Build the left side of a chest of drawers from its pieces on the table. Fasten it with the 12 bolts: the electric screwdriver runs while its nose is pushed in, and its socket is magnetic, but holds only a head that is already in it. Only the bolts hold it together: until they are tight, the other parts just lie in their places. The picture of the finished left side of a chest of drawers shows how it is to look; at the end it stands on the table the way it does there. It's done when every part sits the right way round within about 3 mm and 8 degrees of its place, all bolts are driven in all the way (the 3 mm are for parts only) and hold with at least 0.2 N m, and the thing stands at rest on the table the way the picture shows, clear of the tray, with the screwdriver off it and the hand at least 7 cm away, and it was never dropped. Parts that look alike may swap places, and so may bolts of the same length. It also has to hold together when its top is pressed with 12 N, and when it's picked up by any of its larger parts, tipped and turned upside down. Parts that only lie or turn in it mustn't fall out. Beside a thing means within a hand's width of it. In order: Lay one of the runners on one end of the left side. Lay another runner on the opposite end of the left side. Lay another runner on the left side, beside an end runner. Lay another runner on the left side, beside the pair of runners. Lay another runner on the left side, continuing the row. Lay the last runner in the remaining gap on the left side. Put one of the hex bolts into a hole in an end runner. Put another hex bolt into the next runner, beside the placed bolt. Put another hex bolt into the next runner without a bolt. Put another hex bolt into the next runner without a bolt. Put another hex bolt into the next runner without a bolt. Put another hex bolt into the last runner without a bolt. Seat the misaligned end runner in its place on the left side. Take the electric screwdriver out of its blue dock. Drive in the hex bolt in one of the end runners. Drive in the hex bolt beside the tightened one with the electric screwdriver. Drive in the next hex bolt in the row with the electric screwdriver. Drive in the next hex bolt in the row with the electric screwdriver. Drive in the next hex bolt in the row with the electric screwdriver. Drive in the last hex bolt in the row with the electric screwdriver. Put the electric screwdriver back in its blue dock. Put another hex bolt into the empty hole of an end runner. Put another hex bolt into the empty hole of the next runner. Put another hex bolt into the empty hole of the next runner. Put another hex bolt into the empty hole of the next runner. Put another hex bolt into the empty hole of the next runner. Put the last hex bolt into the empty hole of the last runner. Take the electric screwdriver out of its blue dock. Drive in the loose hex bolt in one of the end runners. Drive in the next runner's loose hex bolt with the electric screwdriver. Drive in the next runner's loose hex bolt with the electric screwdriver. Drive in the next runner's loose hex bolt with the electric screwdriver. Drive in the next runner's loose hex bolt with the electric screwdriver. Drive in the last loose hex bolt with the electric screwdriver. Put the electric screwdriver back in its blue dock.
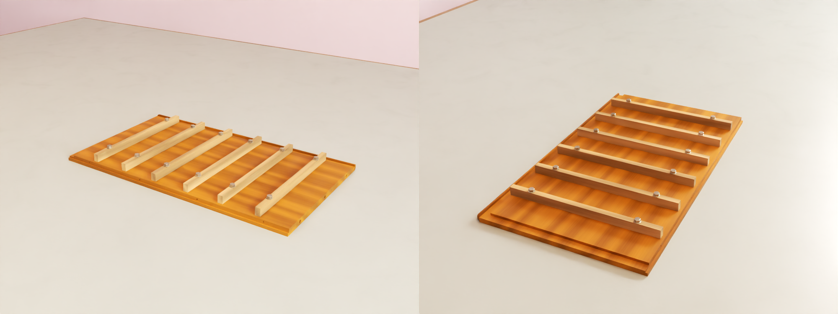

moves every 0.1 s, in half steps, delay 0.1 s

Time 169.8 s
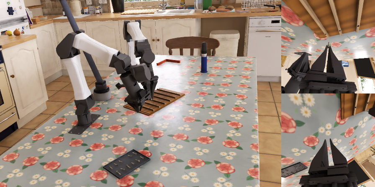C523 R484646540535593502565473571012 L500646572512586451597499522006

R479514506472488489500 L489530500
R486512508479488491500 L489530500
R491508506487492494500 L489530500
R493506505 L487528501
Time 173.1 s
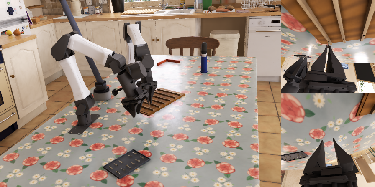C523 R483646531534593486562489578030 L498651571511586451597500523006

R507486403501504519500
R502490400504504520500 L496516500
R493496402505504517500
R486500398507504517500
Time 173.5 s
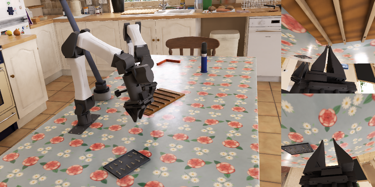C523 R484643513522596485565497576030 L498652571511587451597500523006

R477504397508504516500
R470508398510504515500
R461512395512504515500
R457516401513504512500
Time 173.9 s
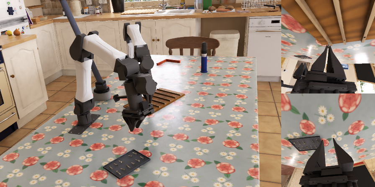C523 R479644493511599489568501574030 L498652571511587451597500523006

R459522413513504510500
R467528433512502508500
R479536457509500505500
R489540478506500504500
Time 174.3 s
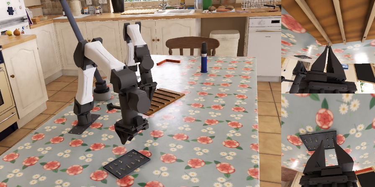C523 R472649478504600495569501572030 L498652571511587451597500523006

R502534495505502502500
R507528502
R503522503
hold
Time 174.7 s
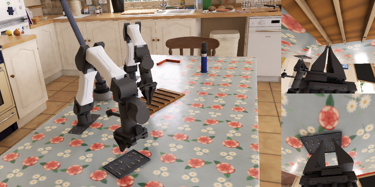C523 R472653477503600497570500572030 L498652571511587451597500523006

R502514506
hold
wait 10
R502512506503500501496
R502514506
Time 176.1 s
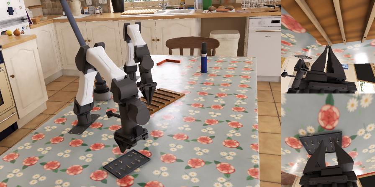C523 R472654477504600496570500572030 L498652571511587451597500523006

R502516506503500501496 L497516499
R505520507503500501496 L497518499
R507522506503500503496 L498520501
R507524508503500503496
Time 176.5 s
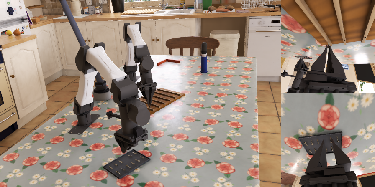C523 R472655477504600496570500572020 L498653571511587451597500523006

R507526508501500502496 L496518501
R507524506500500500496 L498518501
R504526505501500502496
R501524504501500502496
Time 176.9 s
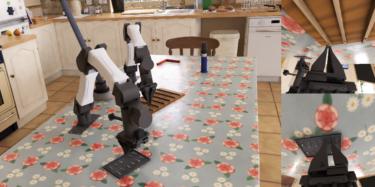C523 R473658477504600496570500572012 L498653571511586451597500523006

R502524506
R500520506503500503500
hold
R498514505503500503497
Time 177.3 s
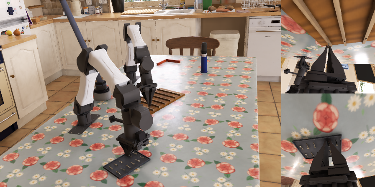C523 R474659477504600496570500572010 L498653571511586451597500523006

hold
R500514504501500504497
hold
hold
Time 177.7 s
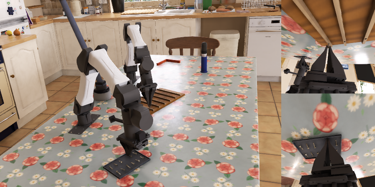C523 R474659477504600496570500572002 L498653571511586451597500523006

R498514505503500503500
hold
R498514505503500503505
hold
hold
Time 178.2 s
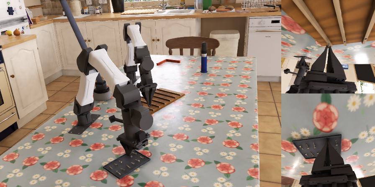C523 R474659477504600496570500572002 L498653571511586451597500523006

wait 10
L498518501
hold
L499518503504500499504
L497518503
hold
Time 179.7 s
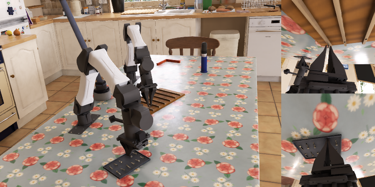C523 R474659477504600496570500572002 L498654571512587451597500523010

hold
hold
L496514501
L496512501502500499505
L497500499500500500500
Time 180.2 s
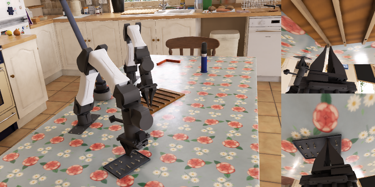C523 R474659477504600496570500572002 L498654571512587451597500523015

L499486496497500499500
L500468496
L500450496495500498500
L500438494
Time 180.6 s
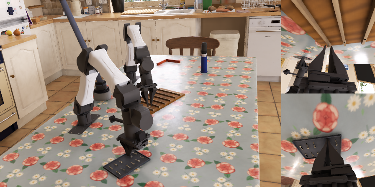C523 R474659477504600496570500572002 L498652571511587452597500523015

L502438495
L500448496
hold
hold
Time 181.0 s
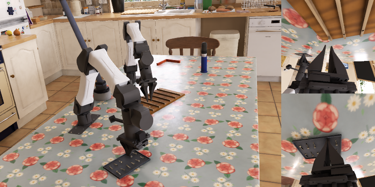C523 R474659477504600496570500572002 L498646571512586451597500523015

hold
hold
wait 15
R499504503501500502500 L501482497496502500497
R504482499497500499500 L501486497493504505507
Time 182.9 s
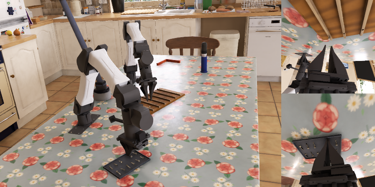C523 R474659477504600496570500572002 L498646571512586451597500523012

R508462499497498497500 L496490495491510510500
R514444503497494493500 L494492496490516517500
R523436515499488487500 L494494496487522522500
R533444534502482484500 L492490497484524524500
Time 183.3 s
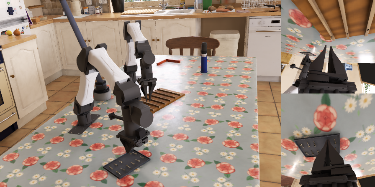C523 R474654479505600498568498573002 L496646570499585447599510514012

R544458556507474480500 L491486495480524525500
R551468570508470476500 L490482495480526525500
R549474582509466475500 L490478495478526526500
R547476587511466474500 L490476497475526525500
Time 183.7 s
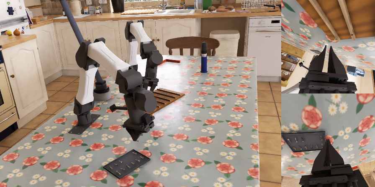C523 R483648490518598504553487584002 L494645570476577440596526496012

R544476590511466474500 L491474499475524525500
R538476590511466472500 L494470500473524524500
R532474593511464472500 L494464502470524523500
R528472594512464471500 L495462504470524523500
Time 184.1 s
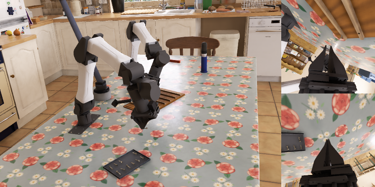C523 R490644506531594516530474592002 L492642570456562436589539476012

R524472594513464473500 L496460506469522521500
R520476593513466473500 L497456510468522521500
R513476594513466473500 L501458513467522520500
R508476596513464473500 L503454514465522520500
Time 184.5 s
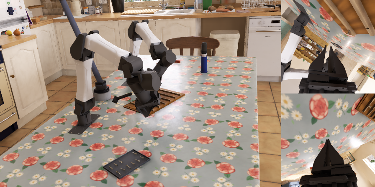C523 R494640523541586531505464593002 L491636572439544434578544457012

R501476596513464473500 L503454514465520520500
R499478595513464473500 L503462514469516519500
R496478594513466473500 L500472506474514517500
R492478594515464473500 L494480491483510511500
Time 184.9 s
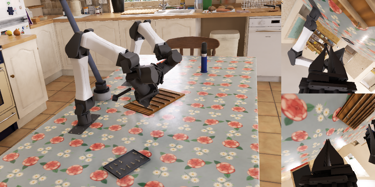C523 R495636540544576547478459588002 L492629574427524436567543440012

R487476593515464473500 L490488480490506506500
R480476592517464472500 L496498478
R477476589516466474500 L492502480
R472478582516468476500
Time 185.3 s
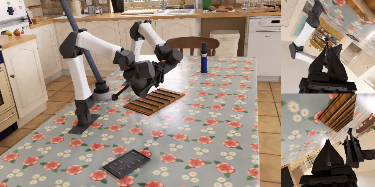C523 R492632557543564563452457576002 L492628572426520436566542438012

R473480573515472477500 L491500488
R477484556512478482500
R481488540507484486500
R488494524505488491500
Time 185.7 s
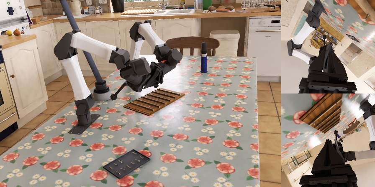C523 R487629567540555573437458565002 L491627571426520436565543437012

R491496514
R495498509503496497500
hold
hold
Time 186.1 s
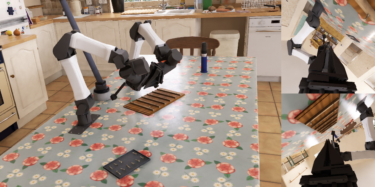C523 R487629568539554575435458564002 L491627571426520436565543437012

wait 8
L496500491
L496500489
L495498487
L494498485
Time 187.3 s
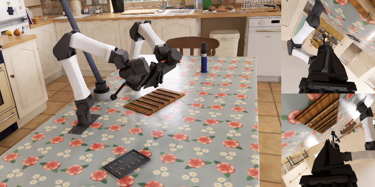C523 R487629568539554575435458564002 L490627571425519436565543437012

L493498483
L493500483
L494502485
L497502486
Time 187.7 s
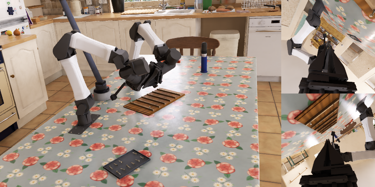C523 R487629568539554575435458564002 L489626569425519437564543437012

hold
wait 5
L498506490
L498508490
L500508489
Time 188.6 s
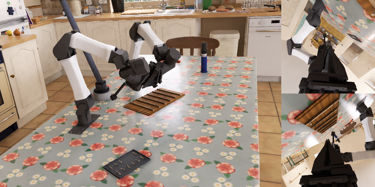C523 R487629568539554575435458564002 L489626569425519437564543436012

hold
L501508491
hold
hold
hold
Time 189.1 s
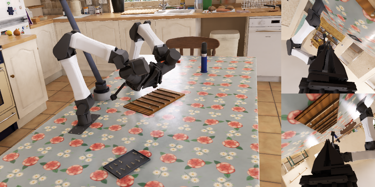C523 R487629568539554575435458564002 L489626568425519437564543436012

hold
hold
L501506491499500498497
hold
L501506491499500498497
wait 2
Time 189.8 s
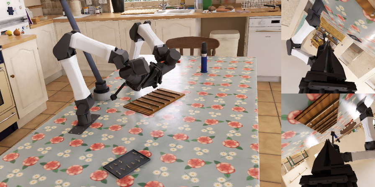C523 R487629568539554575435458564002 L489626568425519437564543436006

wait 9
R497498508501498497515
R497498508501498497510
R498498505
hold
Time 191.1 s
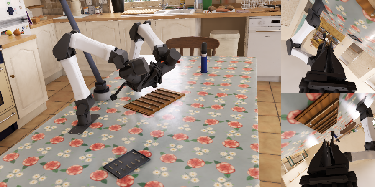C523 R487629569539554575435458564012 L489626568425519437564543436006

hold
R498498505 L499504496500498496500
L498502501501494491500
L503510503506488483500
R497498503 L510518505510480477500
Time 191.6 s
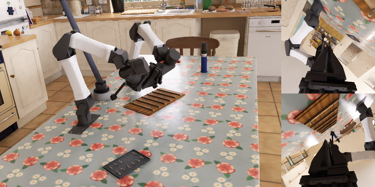C523 R487629568539554575435458564012 L489628568428523435568542440006

R494496496 L519524505515476473500
R490494485502500499500 L523526508514472471500
R483498474501504502500 L525528514515472468500
R485502467498506507500 L527528519515472468500
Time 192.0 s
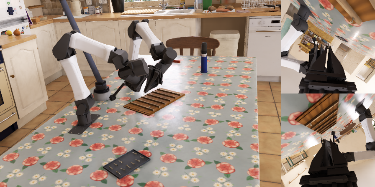C523 R484630566538554575436458564012 L494634569446541427584534457006

R490508476495510515500 L530526521515474468500
R498516484494514522500 L532524526517474467500
R506522489491520527500 L533522530517474467500
R513526490490526530500 L535520535517474467500
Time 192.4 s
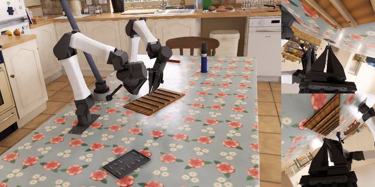C523 R483632563538561570448452570012 L500640573469557424595520476006

R519526495488528530500 L537518539516476470500
R521526494488530529500 L535514540516476470500
R524524495489532526500 L527514535512480476500
R528522493487532522500 L515516526510484481500
